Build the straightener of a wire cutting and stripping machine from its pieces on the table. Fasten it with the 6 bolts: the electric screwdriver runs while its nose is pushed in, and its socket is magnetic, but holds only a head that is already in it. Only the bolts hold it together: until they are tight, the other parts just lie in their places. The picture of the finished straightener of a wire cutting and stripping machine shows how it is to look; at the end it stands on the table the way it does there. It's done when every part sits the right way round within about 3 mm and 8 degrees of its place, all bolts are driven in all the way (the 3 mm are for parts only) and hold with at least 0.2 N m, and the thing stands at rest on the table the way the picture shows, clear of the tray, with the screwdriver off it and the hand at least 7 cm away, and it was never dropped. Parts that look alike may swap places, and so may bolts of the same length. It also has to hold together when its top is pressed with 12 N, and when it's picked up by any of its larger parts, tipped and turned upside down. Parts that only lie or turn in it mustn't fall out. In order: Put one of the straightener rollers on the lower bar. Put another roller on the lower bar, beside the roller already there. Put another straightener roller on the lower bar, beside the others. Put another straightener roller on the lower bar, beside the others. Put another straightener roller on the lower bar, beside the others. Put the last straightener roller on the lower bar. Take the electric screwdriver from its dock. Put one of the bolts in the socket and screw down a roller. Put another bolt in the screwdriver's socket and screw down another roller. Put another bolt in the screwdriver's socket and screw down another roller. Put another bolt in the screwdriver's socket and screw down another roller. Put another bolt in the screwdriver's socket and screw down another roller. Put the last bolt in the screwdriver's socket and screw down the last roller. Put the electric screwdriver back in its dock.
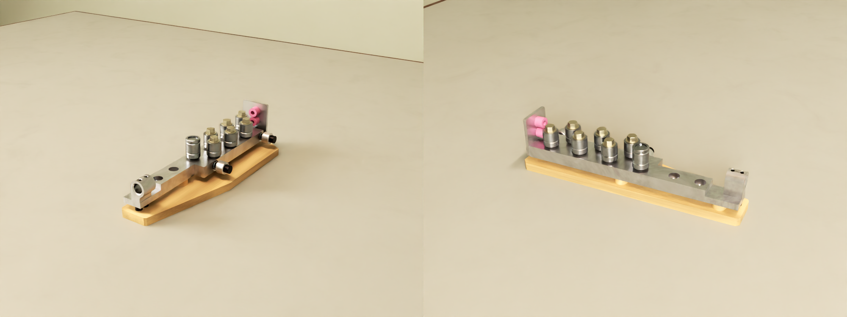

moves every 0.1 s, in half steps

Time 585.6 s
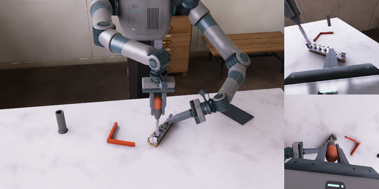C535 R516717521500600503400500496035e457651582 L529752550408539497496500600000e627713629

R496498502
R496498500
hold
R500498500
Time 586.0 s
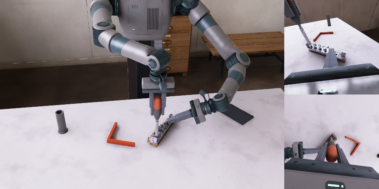C535 R516717521500600504400501496035e457651582 L529752550408539497496500600000e627713629

R502498502500500500500
R502498504
hold
R500498506
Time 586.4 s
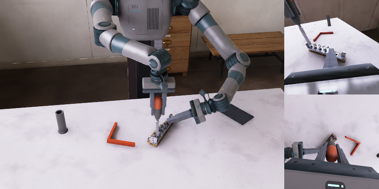C535 R516717522500600504400500496035e458651583 L529752550408539497496500600000e627713629

R496498506
R494498506
R492498504
R494498502
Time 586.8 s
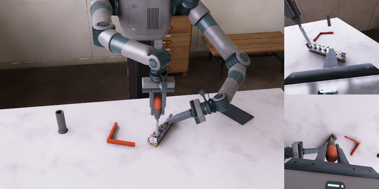C535 R516717522500600503400500496035e456651582 L529752550408539497496500600000e627713629

R496500498
R498498498
R500498498
R502498500
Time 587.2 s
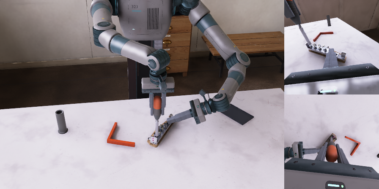C535 R515717521501600504400501496035e457651582 L529752550408539497496500600000e627713629

hold
R500498504
hold
hold
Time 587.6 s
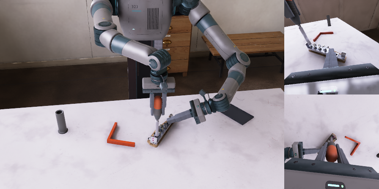C535 R516717521500600504400500496035e458651583 L529752550408539497496500600000e627713629

hold
hold
R498498504
hold
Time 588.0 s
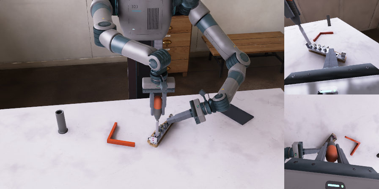C535 R516717521500600504400500496035e458651582 L529752550408539497496500600000e627713629

hold
hold
hold
R498502502
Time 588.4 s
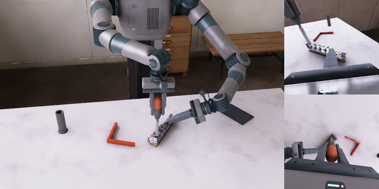C535 R516717522500600504400500496035e457651582 L529752550408539497496500600000e627713629

R498504502
R498506502
hold
R498508502
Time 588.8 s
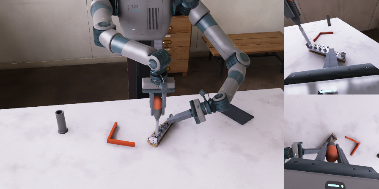C535 R516718521500600504400500496035e457651582 L529752550408539497496500600000e627713629

hold
hold
hold
R498506504
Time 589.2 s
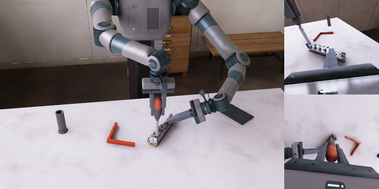C535 R516718521500600504400500496035e458651582 L529752550408539497496500600000e627713629

hold
R498508502
hold
hold
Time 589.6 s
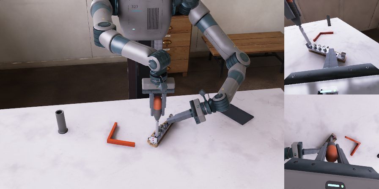C535 R516718521500600504400500496035e457651582 L529752550408539497496500600000e627714629

hold
hold
R498506502
hold
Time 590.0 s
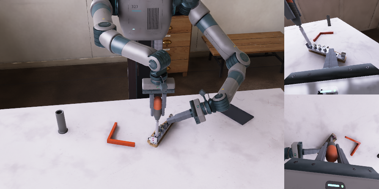C535 R516718521500600504400500496035e458652582 L529752550408539497496500600000e627714629

hold
hold
hold
hold
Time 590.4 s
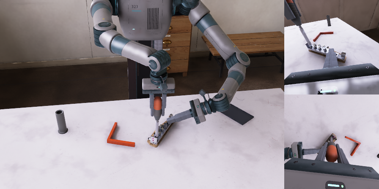C535 R516719521500600504400500496035e458652583 L529752550408539497496500600000e627714629

hold
hold
R498506502
hold
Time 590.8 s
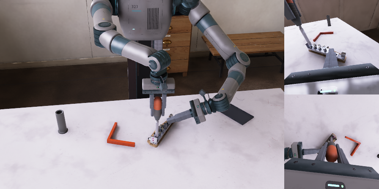C535 R516719521500600504400500496035e458652582 L529752550408539497496500600000e627714629

hold
R498506502
hold
R498506502
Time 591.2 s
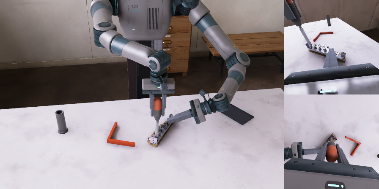C535 R516719521500600504400500496035e458652583 L529752550408539497496500600000e627713629

R498508502
hold
hold
hold
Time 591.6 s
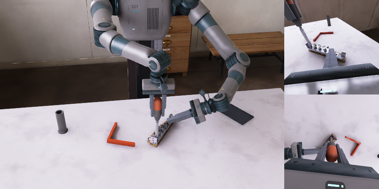C535 R516719521500600504400500496035e458652582 L529752550408539497496500600000e627713629

hold
R498506502
hold
R498508502
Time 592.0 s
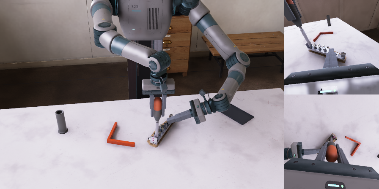C535 R516719521500600504400500496035e458652582 L529752550408539497496500600000e627714629

hold
hold
hold
hold
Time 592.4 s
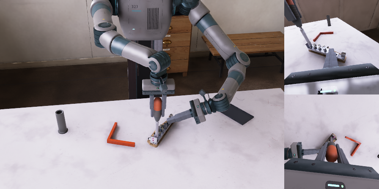C535 R516720521500600504400500496035e458652582 L529752550408539497496500600000e627713629

R498508502
hold
hold
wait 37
R498502502
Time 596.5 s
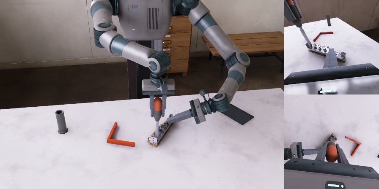C535 R516720521500600504400500496035e458652582 L529752550408539497496500600000e627713629

R498484502
R494460504
R480434505
R458410511500504500500
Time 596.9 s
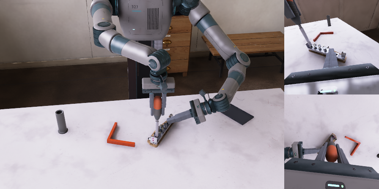C535 R515716521500600504400500496035e456650582 L530752550408539497496500600000e627714629

R425410518
R399422523500506500500
R381436527
R371446528502506500500e370468508
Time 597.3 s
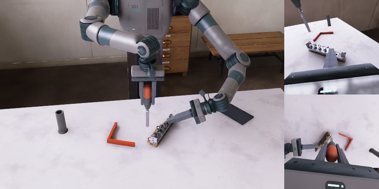C535 R503704524500600503400500499035e441643582 L529752550408539497496500600000e627713629

R367454528502506500500 Le494500494
R367460530502506500500 L500502502
R365464530502506500500 L510484502
R365464528502506500500e383484531 L522460503
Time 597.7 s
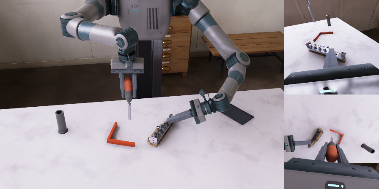C535 R483698528500600503400500502035e420640585 L530752550408539497497500600000e628713629

R365466528 L542422503
R365468530500506500500 L560394504
R365472530 L572382506
R365472528500506500500 L572382506500502500540
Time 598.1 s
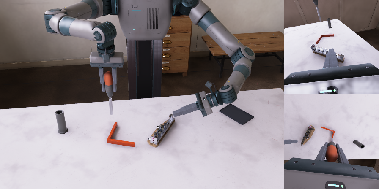C535 R462693532501600503400500504035e402638591 L538739550409540496496500600000e635706631

R363474528 L562400506
R365476530502506500500 L548422503
R365478530 L530450505500500500500
R365478530502506500500
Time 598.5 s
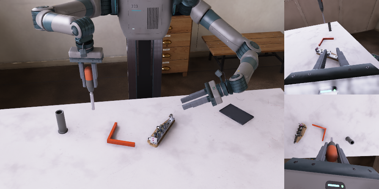C535 R441690536501600504400501507035e387637599 L546726551409540497497500600040e640699632

R365478530500506500500
R365478530500506500500
R363480530500506502500
R367486530500506502500e436498558
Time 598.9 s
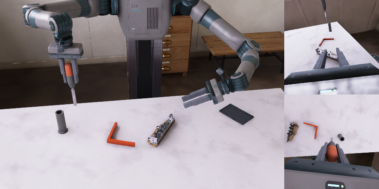C535 R421687540501600504401501510035e374637608 L547724551409541497496500600040e641698632

R377502529500506502500
R397526525500506500500
R430562516
R462596511
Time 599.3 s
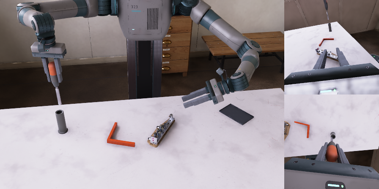C535 R404690544501600504401501513035e365639617 L547724551409541497496500600040e641698632

R484620506
R496628504
R500620502
R500606504 L500498502
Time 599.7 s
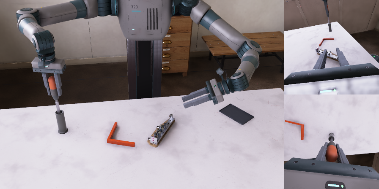C535 R402709544501600504401500513035e362648618 L547724551409541497496500600040e641698632

R502586502
R502568502
R502552502e504518494
R502538502
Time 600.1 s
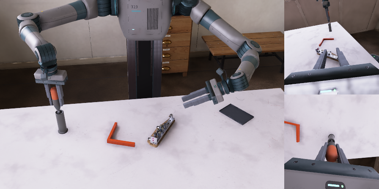C535 R402722544501600504401501514035e362653618 L547724551409541497496500600040e641698632

R502528504
R502520504
R500516504
R500512502
